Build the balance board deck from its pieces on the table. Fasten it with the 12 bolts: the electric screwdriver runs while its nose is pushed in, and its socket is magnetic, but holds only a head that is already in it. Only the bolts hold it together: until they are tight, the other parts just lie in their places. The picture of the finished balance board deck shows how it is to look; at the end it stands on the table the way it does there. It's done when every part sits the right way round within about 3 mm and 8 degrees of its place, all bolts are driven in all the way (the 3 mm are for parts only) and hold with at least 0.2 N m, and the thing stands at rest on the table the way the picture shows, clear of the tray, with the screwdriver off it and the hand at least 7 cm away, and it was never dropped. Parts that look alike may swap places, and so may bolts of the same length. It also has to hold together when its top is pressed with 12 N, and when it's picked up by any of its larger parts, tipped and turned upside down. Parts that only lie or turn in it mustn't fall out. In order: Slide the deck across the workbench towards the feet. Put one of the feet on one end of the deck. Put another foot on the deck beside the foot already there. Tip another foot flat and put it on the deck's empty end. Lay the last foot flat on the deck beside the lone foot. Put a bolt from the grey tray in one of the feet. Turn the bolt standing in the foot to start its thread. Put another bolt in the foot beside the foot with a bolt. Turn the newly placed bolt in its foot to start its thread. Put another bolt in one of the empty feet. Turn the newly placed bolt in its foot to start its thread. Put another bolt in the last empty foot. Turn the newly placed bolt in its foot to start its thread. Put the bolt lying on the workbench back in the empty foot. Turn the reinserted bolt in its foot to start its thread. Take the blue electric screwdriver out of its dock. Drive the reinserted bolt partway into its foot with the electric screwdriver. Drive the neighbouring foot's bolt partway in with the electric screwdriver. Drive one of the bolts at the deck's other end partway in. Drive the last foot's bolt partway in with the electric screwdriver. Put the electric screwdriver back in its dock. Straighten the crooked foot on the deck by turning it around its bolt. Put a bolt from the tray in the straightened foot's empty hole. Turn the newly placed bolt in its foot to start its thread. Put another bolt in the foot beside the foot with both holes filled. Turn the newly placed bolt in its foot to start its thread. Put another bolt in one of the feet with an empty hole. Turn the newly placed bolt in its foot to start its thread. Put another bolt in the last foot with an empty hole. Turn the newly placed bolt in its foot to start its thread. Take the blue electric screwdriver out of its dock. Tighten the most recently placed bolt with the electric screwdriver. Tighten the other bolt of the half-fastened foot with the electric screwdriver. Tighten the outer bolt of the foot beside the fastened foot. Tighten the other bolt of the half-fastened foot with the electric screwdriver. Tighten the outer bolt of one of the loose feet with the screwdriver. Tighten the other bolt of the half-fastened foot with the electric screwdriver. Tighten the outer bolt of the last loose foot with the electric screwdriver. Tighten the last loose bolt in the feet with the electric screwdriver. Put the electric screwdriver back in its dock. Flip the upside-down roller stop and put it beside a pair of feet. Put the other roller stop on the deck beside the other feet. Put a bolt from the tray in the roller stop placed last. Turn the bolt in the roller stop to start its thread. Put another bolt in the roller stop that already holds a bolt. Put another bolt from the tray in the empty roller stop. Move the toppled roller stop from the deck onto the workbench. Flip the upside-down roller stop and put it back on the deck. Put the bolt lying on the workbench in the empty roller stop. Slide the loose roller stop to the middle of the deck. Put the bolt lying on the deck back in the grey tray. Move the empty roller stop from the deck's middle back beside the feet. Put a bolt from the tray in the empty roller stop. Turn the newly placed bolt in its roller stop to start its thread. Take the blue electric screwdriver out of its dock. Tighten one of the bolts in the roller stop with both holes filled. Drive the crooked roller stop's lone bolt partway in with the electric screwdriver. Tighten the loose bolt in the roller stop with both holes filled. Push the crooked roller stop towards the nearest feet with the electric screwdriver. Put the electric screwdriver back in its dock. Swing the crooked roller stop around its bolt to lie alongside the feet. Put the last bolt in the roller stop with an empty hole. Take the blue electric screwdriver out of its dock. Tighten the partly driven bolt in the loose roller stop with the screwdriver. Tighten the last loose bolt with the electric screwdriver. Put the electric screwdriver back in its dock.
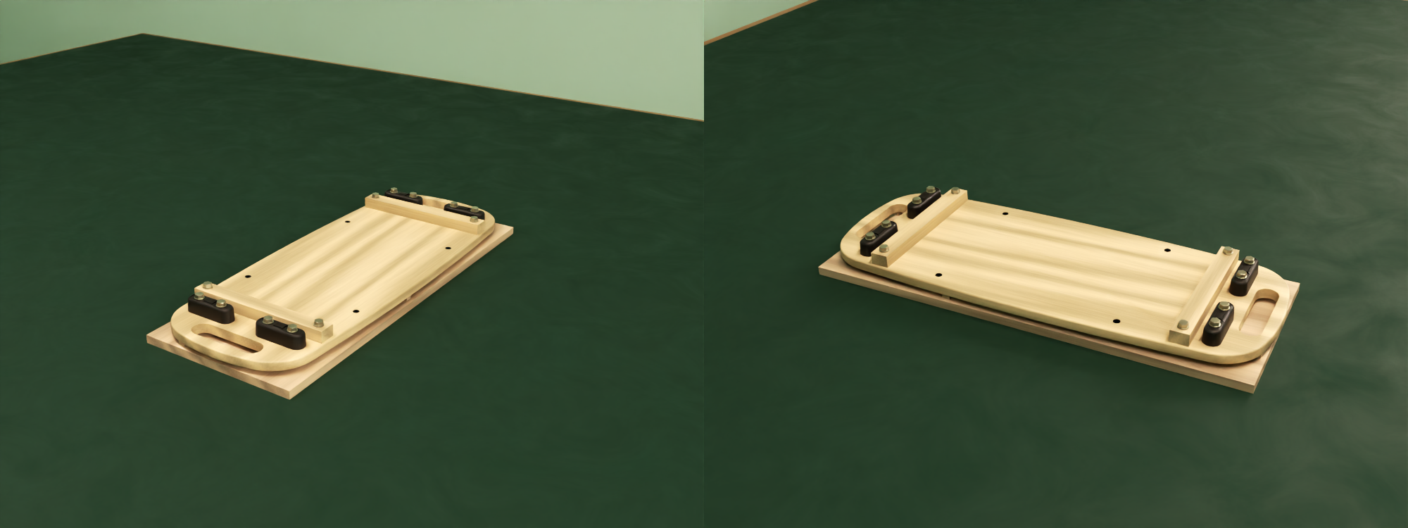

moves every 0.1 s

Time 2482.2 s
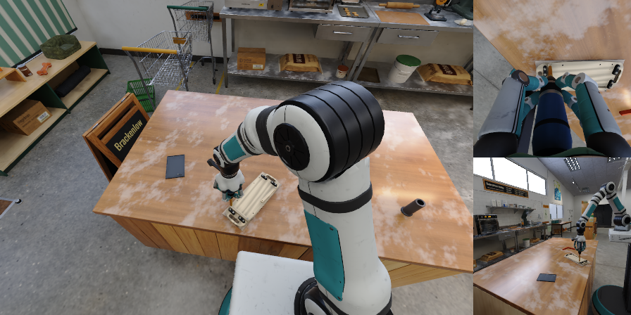C551 R495683354503600503600498491028t500475646i521493645m512516646r488517646l477493646e526541296

R500501499
R500501499
R500503500
R501504500
R501502499
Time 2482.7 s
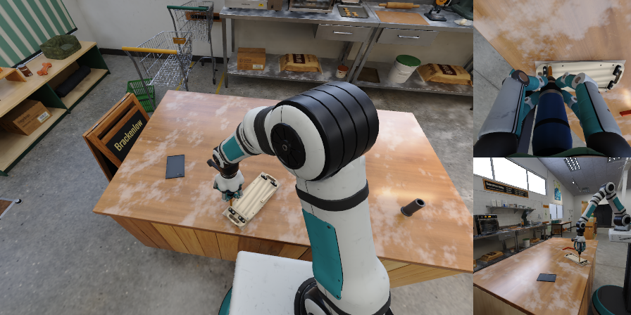C551 R494684354503600503600497491028t500475646i521493645m512516646r488517646l477493646e526542297

R501503499m479466468
hold
R501502499
R501502498
hold
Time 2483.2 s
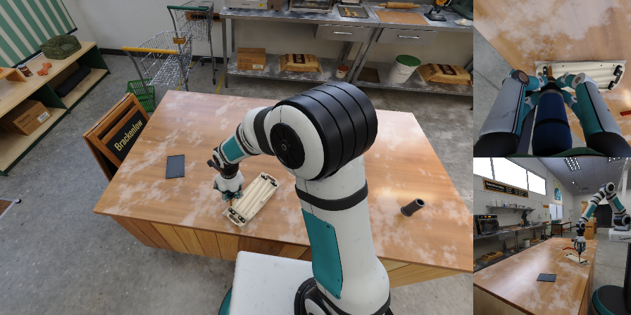C551 R494685354503600503600497491028t500475646i521493645m512516646r488517646l477493646e525542297

hold
R501502498l538513470
hold
R502502499
R502502500
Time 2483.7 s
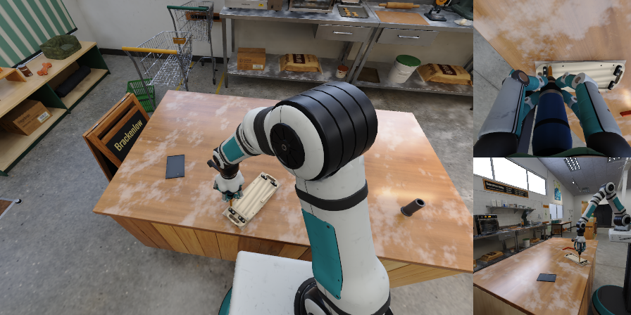C551 R494685354503600503600497491028t500475646i521493645m512516646r488517646l477493646e525542297

hold
R501502500
R500502500
hold
R500502499
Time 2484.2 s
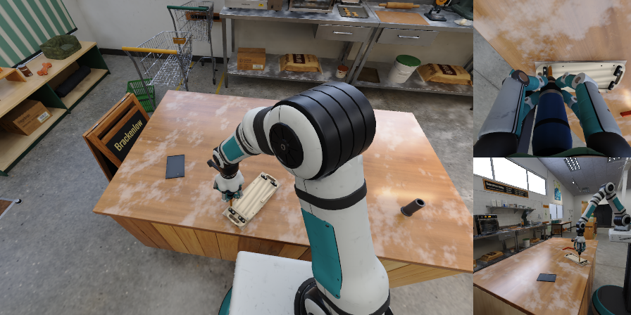C551 R494685354503600503600497491028t500475646i521493645m512516646r488517646l477493646e525543298

hold
R501502498
hold
R501503499r518465471
hold
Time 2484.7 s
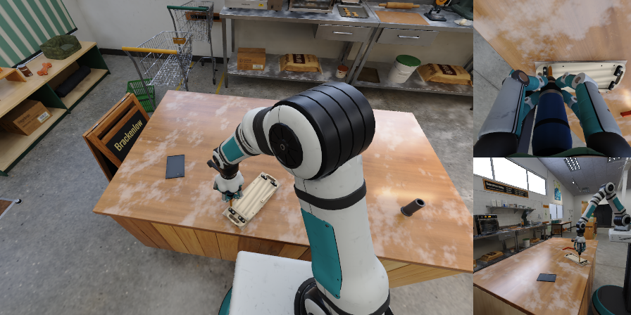C551 R494685354503600503600497491028t500475646i521493645m512516646r488517646l477493645e525543298

hold
Ri461510467
hold
hold
R501502499
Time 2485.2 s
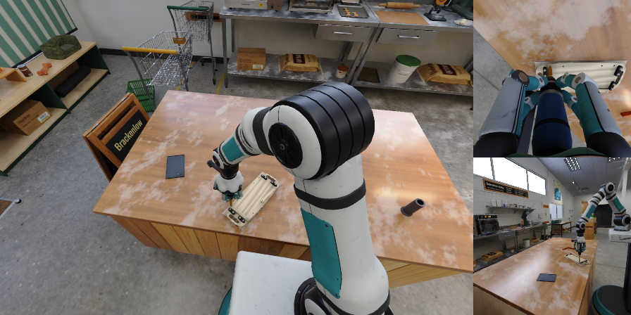C551 R494685354503600503600497491028t500475646i521493645m512516646r488517646l477493646e525543298

hold
Rm480466468
R501502499
hold
hold
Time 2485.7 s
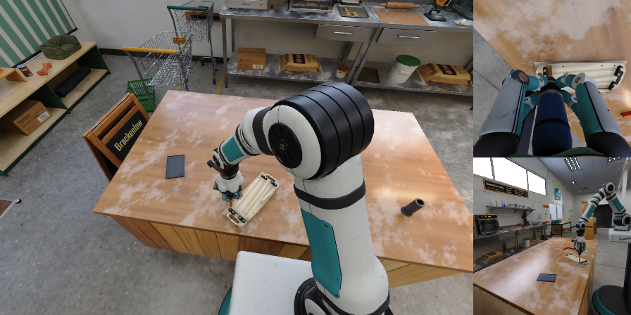C551 R494686354503600503600497491028t500475646i521493645m512516646r488517646l477493645e525543298

R501502499r517465471
hold
R501502499
hold
hold
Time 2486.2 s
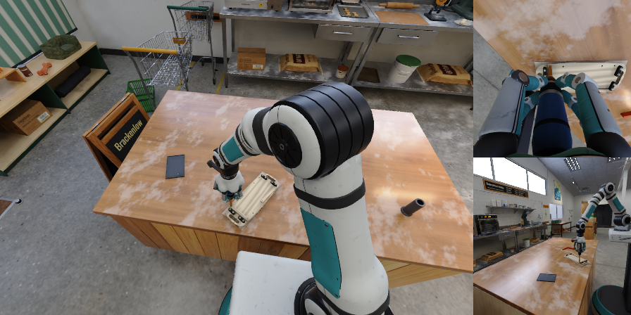C551 R494686354503600503600497491028t500475646i521493645m512516646r487517646l477493646e525543298

R501502498
R500502498
hold
R501502499
R501502499
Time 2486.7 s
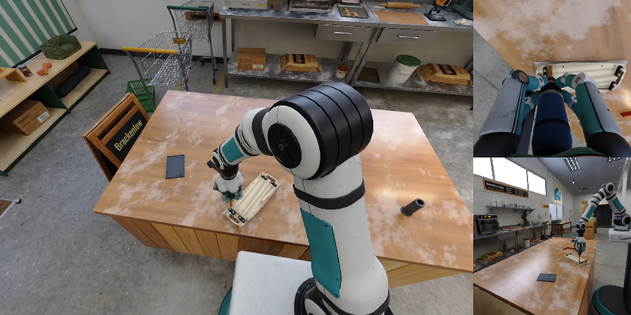C551 R494686354503600503600497491028t500475646i521491645m514515646r489518646l477496645e525543298

hold
R501502499i463517467m473471469r511463472l540502471
R501502500i464520467m471473469r508462472l539498471
Rm472472469r509462472l540499471
Ri463518467m473471469
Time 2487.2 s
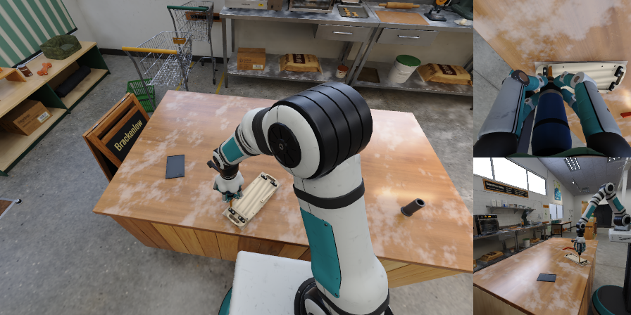C551 R494686354503600503600497491028t500475646i520490645m514514646r489518646l476496646e525543298

Rr513463471
Rt501530481i464517468l541503470
hold
Rl541503470
hold
